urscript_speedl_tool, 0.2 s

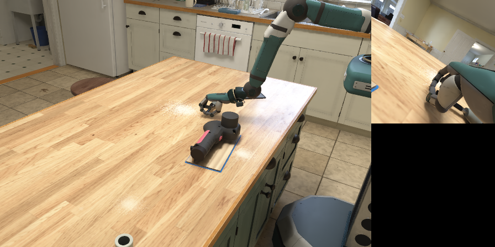R 112 641 1283, -45 89 -5, -84 -40 36, 0, tips 18 39 106, 20 52 108, 7 45 63. Base. Camera 653, 2 47 88, 100 -4 0

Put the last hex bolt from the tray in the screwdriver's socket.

speedl(in_tool([-0.011, -0.002, -0.003, -0.01, -0.02, 0.04]), a=5)
rq_move(255)
set_thumb([0.000, 0.000, 0.000])
set_index([0.000, 0.000, 0.000])
set_middle([0.000, 0.000, 0.000])
set_base([0.000, 0.000, 0.00])
